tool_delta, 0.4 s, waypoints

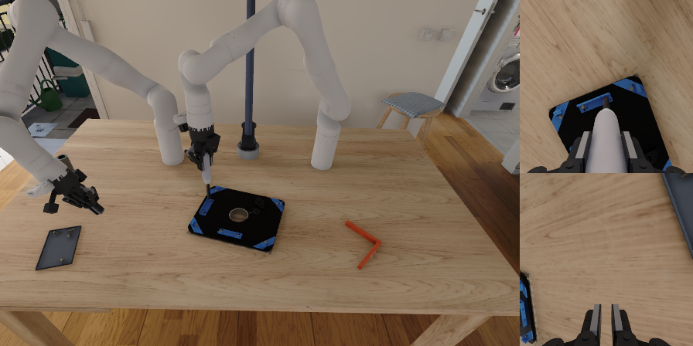R -492 677 616, 46 89 0, -88 45 16, 10. L -158 579 740, 0 100 0, 61 0 79, 30. Camera 783, 2 64 77, 100 -4 0

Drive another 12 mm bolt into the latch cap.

R519531491486503549500 L500500499500500500471
